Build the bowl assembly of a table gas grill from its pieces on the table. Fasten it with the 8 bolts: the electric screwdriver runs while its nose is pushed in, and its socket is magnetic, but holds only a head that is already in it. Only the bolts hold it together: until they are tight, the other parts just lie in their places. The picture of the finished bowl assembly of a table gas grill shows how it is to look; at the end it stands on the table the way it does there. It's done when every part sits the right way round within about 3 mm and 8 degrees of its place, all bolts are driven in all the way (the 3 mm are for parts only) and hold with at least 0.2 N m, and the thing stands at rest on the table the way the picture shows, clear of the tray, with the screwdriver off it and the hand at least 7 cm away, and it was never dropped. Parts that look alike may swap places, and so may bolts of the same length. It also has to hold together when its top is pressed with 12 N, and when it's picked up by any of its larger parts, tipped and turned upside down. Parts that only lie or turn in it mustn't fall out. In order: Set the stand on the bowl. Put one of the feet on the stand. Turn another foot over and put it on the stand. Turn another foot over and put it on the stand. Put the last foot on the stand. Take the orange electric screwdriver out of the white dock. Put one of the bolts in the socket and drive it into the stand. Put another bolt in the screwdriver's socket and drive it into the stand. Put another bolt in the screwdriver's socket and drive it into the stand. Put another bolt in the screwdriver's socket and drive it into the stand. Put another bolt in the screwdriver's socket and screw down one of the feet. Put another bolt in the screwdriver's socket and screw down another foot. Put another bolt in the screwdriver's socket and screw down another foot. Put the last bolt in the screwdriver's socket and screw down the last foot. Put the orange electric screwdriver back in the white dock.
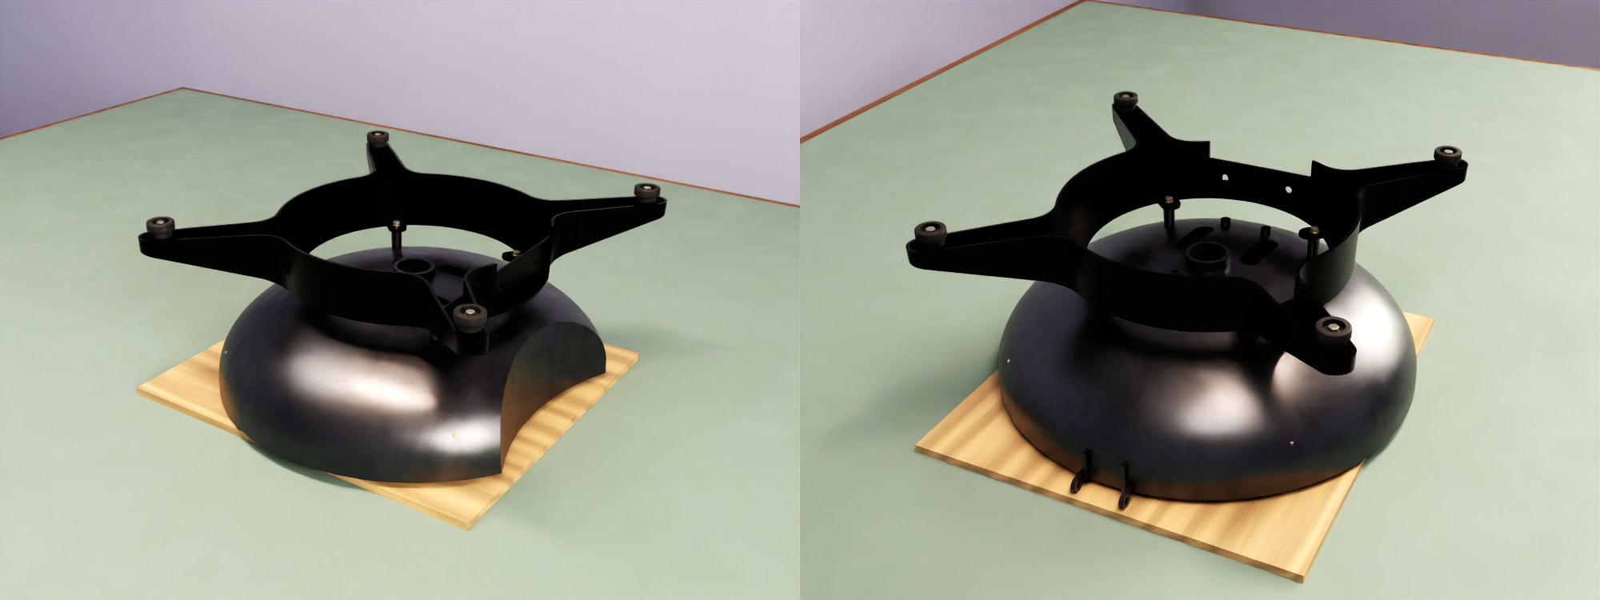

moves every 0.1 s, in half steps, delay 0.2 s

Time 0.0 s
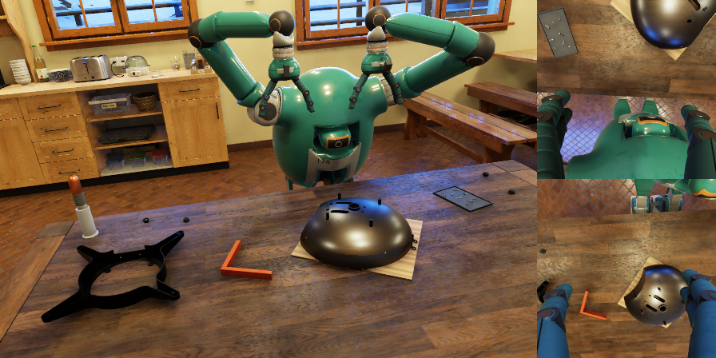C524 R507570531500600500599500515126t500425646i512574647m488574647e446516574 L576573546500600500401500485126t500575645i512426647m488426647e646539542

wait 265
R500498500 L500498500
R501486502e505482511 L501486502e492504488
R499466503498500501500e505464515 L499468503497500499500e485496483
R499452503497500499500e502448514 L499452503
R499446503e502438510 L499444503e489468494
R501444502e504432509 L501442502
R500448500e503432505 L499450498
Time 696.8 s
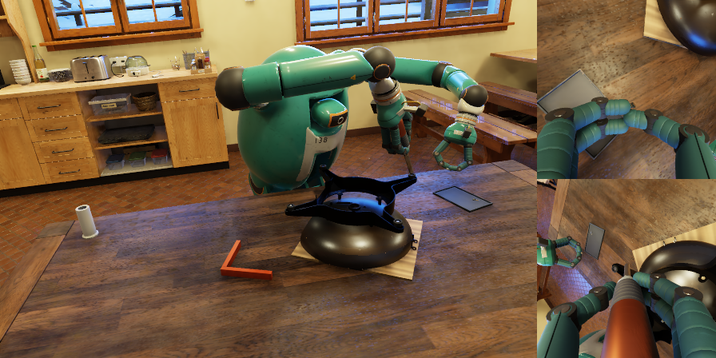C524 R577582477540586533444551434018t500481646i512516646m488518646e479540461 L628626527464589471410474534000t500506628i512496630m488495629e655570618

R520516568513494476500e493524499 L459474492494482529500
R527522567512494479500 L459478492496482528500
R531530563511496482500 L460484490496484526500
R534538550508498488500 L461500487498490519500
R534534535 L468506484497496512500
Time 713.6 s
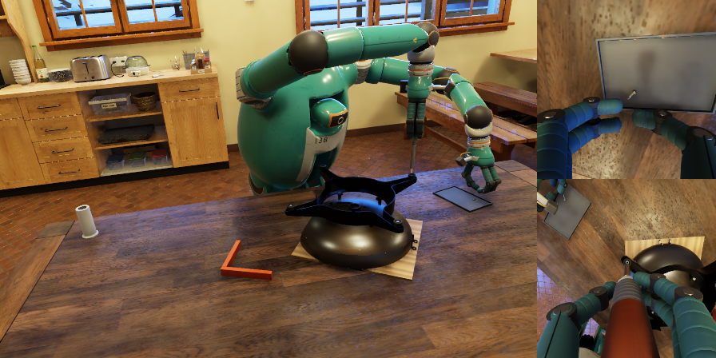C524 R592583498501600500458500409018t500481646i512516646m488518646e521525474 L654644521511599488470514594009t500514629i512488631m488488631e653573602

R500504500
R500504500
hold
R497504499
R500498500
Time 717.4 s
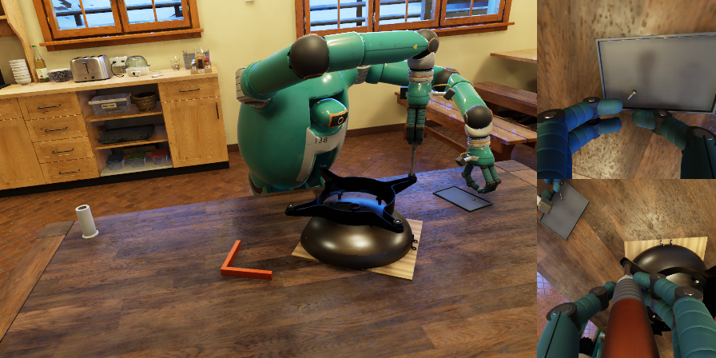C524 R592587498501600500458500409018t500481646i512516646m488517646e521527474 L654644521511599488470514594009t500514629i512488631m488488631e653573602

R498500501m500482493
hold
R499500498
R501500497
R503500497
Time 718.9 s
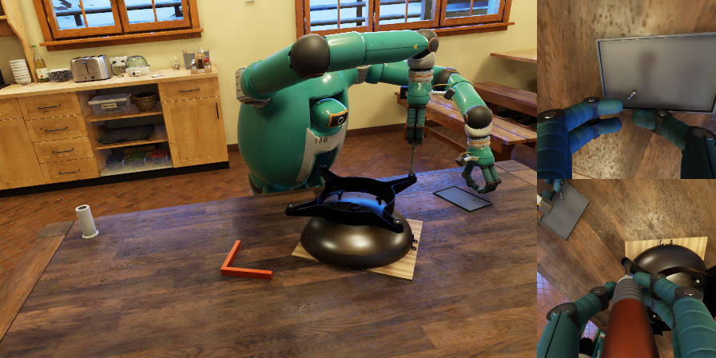C524 R592587499501600499458500409018t500482646i512516646m488518646e521527474 L654644521511599488470514594009t500514629i512488631m488488631e653573602

hold
hold
hold
R499500498
hold
R499500498
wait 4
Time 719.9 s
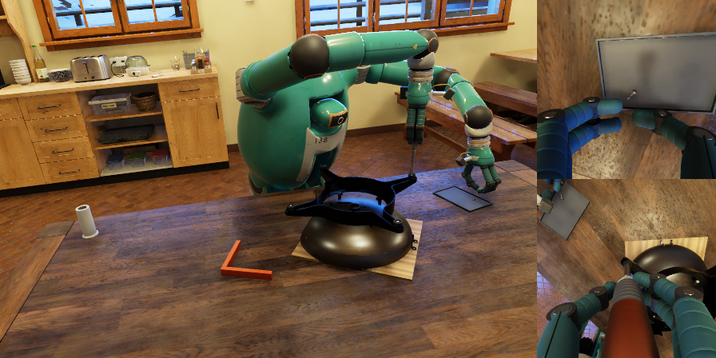C524 R592587498501600500458500409018t500481646i512516646m488518646e521527474 L654644522511599488470514594009t500514629i512488631m488488631e653573602

hold
hold
R499504498
R499508498
R499512498
R500512500
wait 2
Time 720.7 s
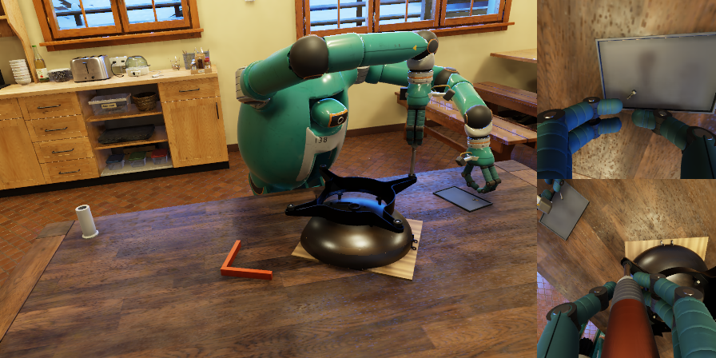C524 R592587498501600500458500409018t500482646i512516646m488518646e521527474 L654644522511599488470514594009t500514629i512488631m488488631e653573602

hold
hold
R500504500
R500498500
R500496500
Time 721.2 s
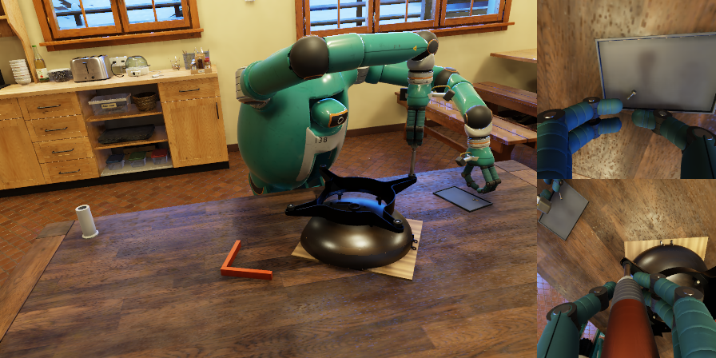C524 R592588498501600499458500409018t500481646i512516646m488518646e521527474 L654644522511599488470514594009t500514629i512488631m488488631e653573602

hold
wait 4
R500502500
R500506500
hold
R500506500
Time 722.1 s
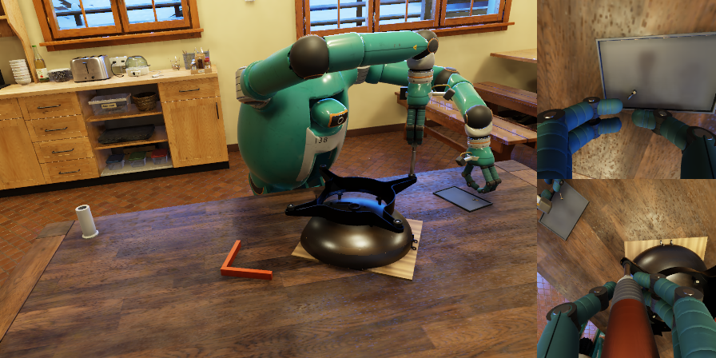C524 R592587498501600499458500409018t500481646i512516646m488518646e521527474 L654643522511599488470514594009t500514629i512488631m488488631e653573602

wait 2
R500506500e501512497
R500508500
R500510500
hold
R500508500
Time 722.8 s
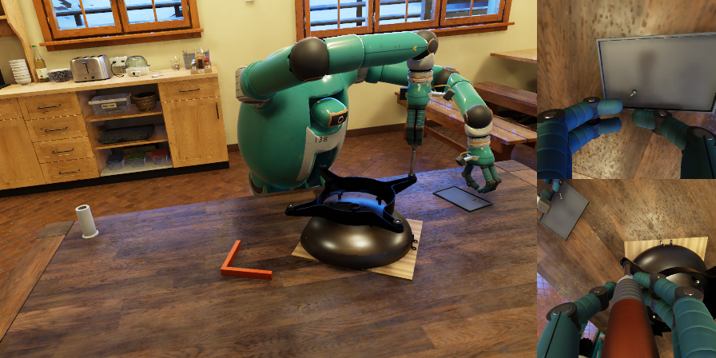C524 R592587498501600499458500409018t500481646i512516646m488518646e521528473 L654643521511599488470515594009t500514629i512488631m488488631e653573602

R500508500
R500510500
hold
hold
L500504500
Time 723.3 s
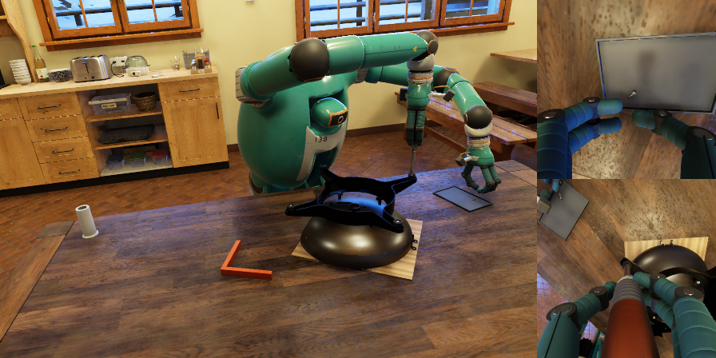C524 R592588498501600499458500409018t500481646i512516646m488518646e521529473 L654644522511599488470514594009t500514629i512488631m488488631e653573602

R500510500 L500508500
L500510500
L500510500
L498512501
R500510500 L498512501
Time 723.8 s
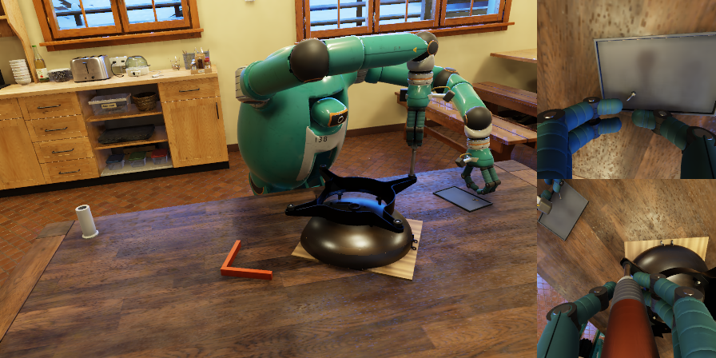C524 R592588498501600499458500409018t500481646i512516646m488518646e521529473 L654645522511599488470514594009t500514629i512488631m488488631e653573602

L499510498
L501508497
R500510500 L502510499
L500510500
L500512500
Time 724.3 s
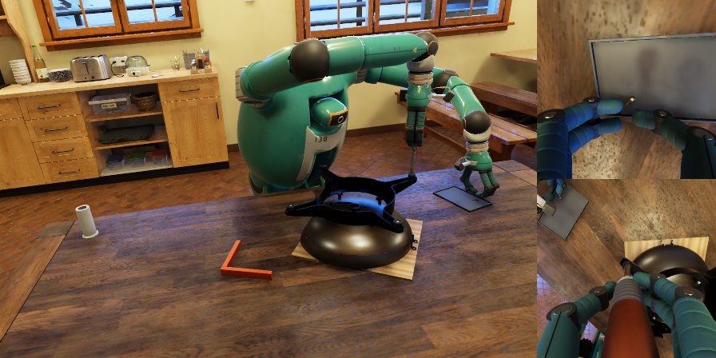C524 R592588498501600499458500409018t500481646i512516646m488518646e521529473 L653648522511599488470514594009t500514629i512488631m488488631e652575602

R500510500 L502510499
L502510499
L500508500
R500510500 L500506500
L499506498
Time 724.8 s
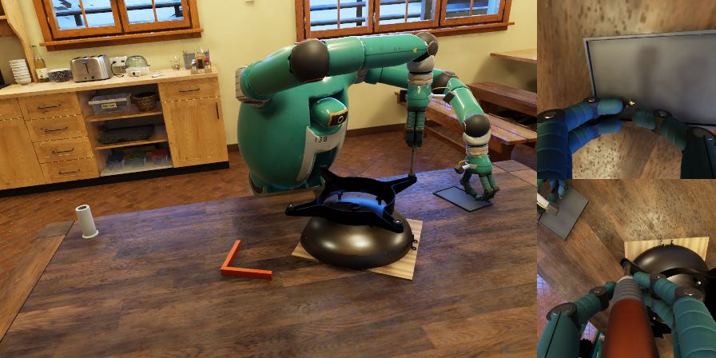C524 R592589498501600499458500409018t500481646i512516646m488518646e521529473 L653650522511599488470514594009t500514629i512488631m488488631e652576601

L499506498
L500506500
R500510500 L500508500
L500500500t500500501
R502510499500500500500
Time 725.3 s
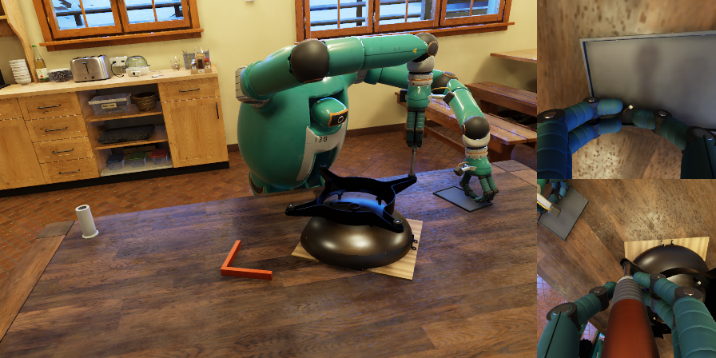C524 R592589498501600499458500409018t500481646i512516646m488518646e521529473 L653652522511599488470514594009t500514629i512488631m488488631e652577601

hold
Lt500500501
hold
hold
L502502499t500500501
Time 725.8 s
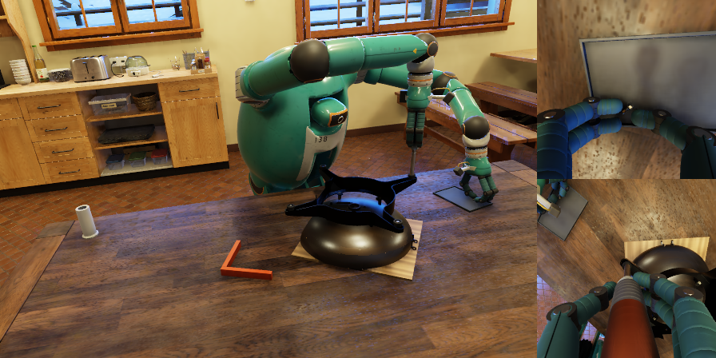C524 R592589498501600499458500409018t500481646i512516646m488518646e521529473 L653652522511599488470514594009t500514629i512488631m488488631e652577601

R500510500 Lt500499500i500501500m500501500
Ri500488495 Lt500497499i500503499m500503499
Ri500487495 Lt500496497i500504498m500504498
Rt500520492 Lt500495497i500504498m500504498
Rm500481493 L500502500i500503498
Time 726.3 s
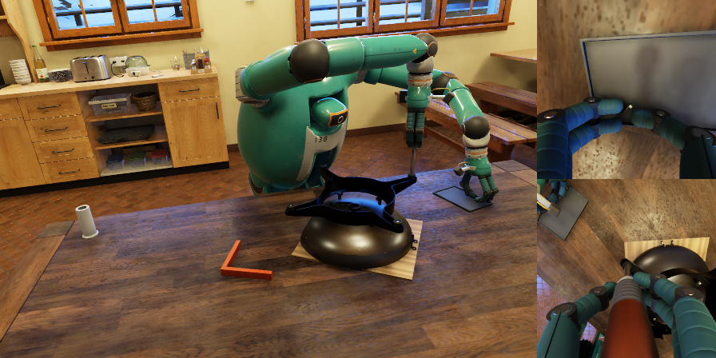C524 R592589498501600499458500409018t500481646i512516646m488518646e521529473 L653652522511599488470514594007t500512629i512489631m488488630e652577601

R501510497 Li500502499m500502499
Rt500519492 L500502500t500499501i500501500m500501500
Rm500482493 L502504499t500499500i500502500m500502500
R500510500
Lt500498500i500503500m500502500
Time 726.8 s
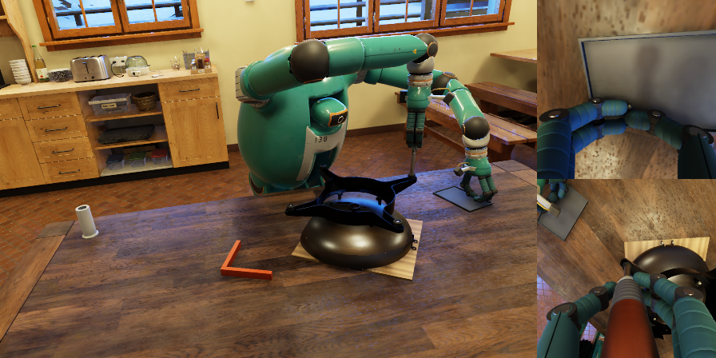C524 R592589498501600499458500409018t500481646i512516646m488518646e521530473 L653652522511599488470514594000t500508627i512493629m488492628e652577601

L500502500t500498500
L500504500m500502500
Lm500501500
Lt500500501
hold
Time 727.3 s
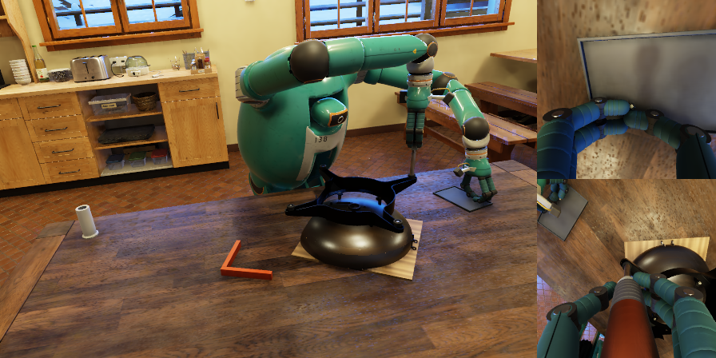C524 R592589498501600499458500409018t500482646i512516646m488518646e521530473 L653652522511599488470515594000t500506627i512495629m488494629e652577601

hold
hold
hold
hold
hold
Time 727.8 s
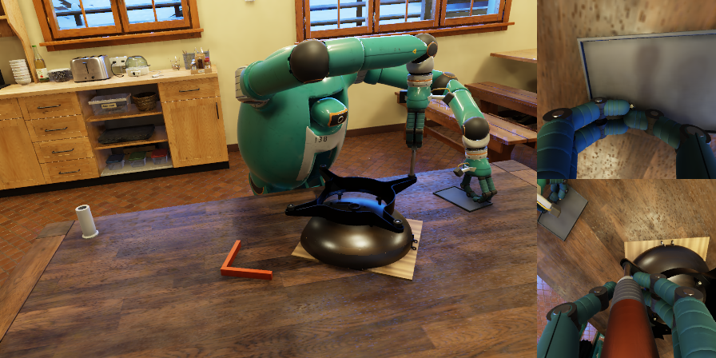C524 R592589498501600499458500409018t500482646i512516646m488518646e521530473 L653652522511599488470514594000t500506627i512495629m488495629e652577601

hold
Le501492497
hold
Ri500488495
R502512499
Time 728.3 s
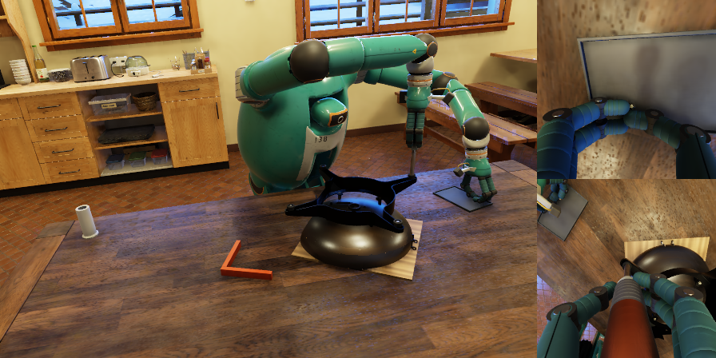C524 R592589498501600499458500409018t500482646i512516646m488518646e521529473 L653652522511599488470514594000t500506627i512495629m488495629e652577601

hold
hold
hold
hold
hold
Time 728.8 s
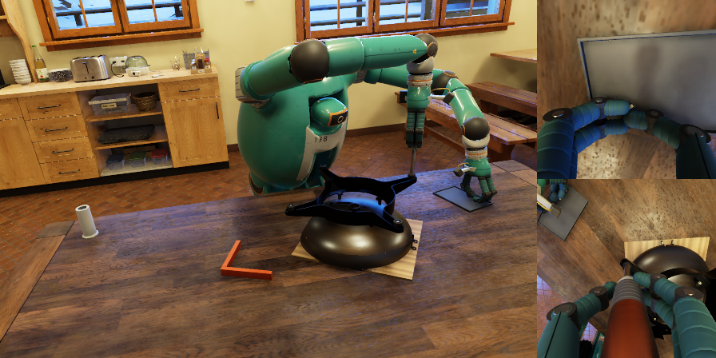C524 R592589498501600499458500409018t500482646i512516646m488518646e521529473 L653652522511599488470514594000t500506627i512495629m488495629e652576601

hold
hold
hold
hold
hold
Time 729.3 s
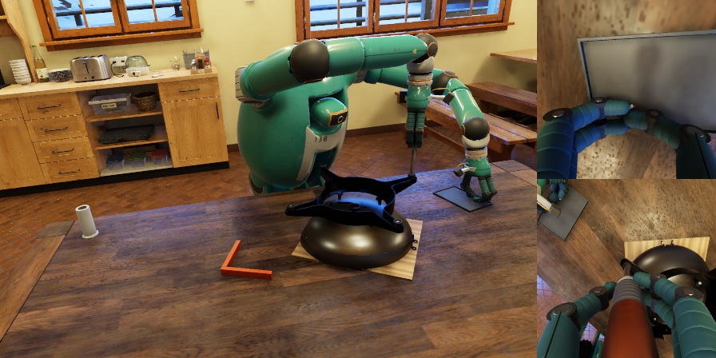C524 R592589498501600499458500409018t500482646i512516646m488518646e521529473 L653652522511599488470514594000t500506627i512495629m488495629e652576601

hold
hold
hold
hold
hold
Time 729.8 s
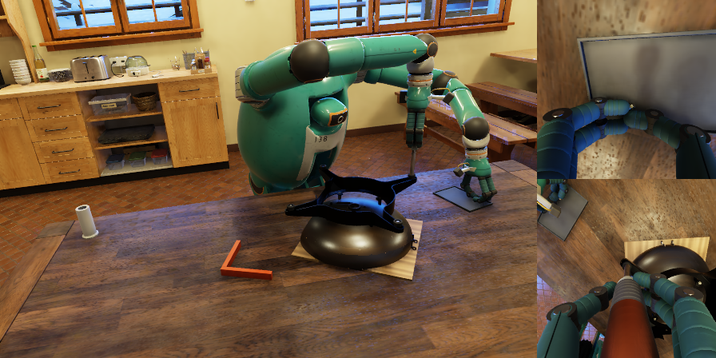C524 R592589498501600499458500409018t500482646i512516646m488518646e521529473 L653652522511599488470514594000t500506627i512495629m488495629e652576601

hold
hold
hold
hold
hold
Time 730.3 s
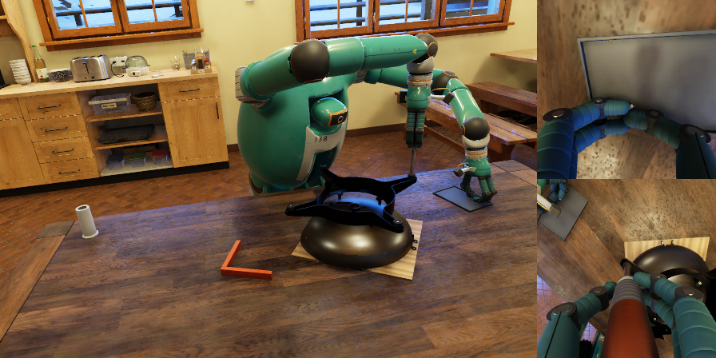C524 R592589498501600499458500409018t500482646i512516646m488518646e521529473 L653652522511599488470514594000t500506627i512495629m488495629e652576601

hold
hold
hold
hold
hold
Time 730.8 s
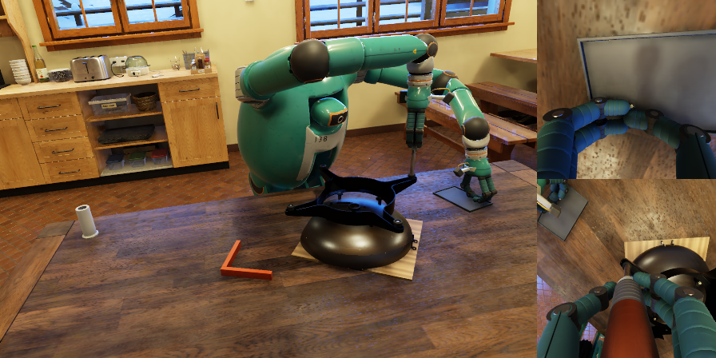C524 R592589498501600499458500409018t500482646i512516646m488518646e521529473 L653652522511599488470514594000t500506627i512495629m488495629e652576601

hold
hold
hold
hold
hold
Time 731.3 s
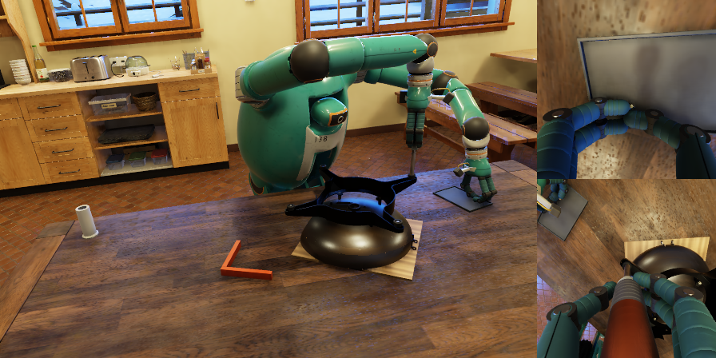C524 R592589498501600499458500409018t500482646i512516646m488518646e521529473 L653652522511599488470514594000t500506627i512495629m488495629e652576601

hold
hold
hold
hold
hold
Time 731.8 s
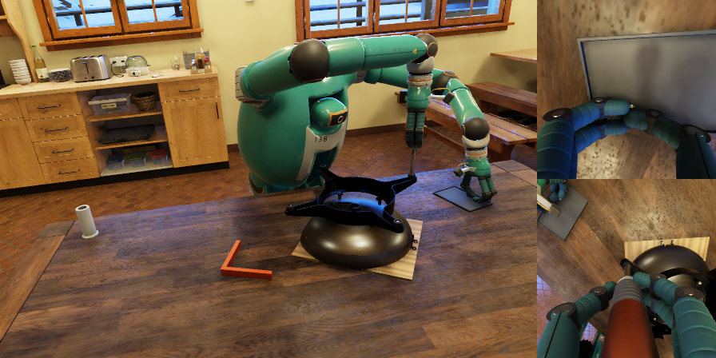C524 R592589498501600499458500409018t500482646i512516646m488518646e521529473 L653652522511599488470514594000t500506627i512495629m488495629e652576601

hold
hold
hold
hold
hold
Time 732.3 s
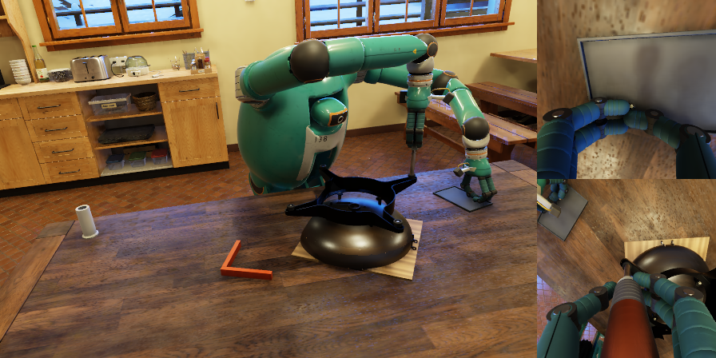C524 R592589498501600499458500409018t500482646i512516646m488518646e521529473 L653652522511599488470514594000t500506627i512495629m488495629e652576601

hold
hold
hold
R499504498 L502492499
R501494497 L501476502
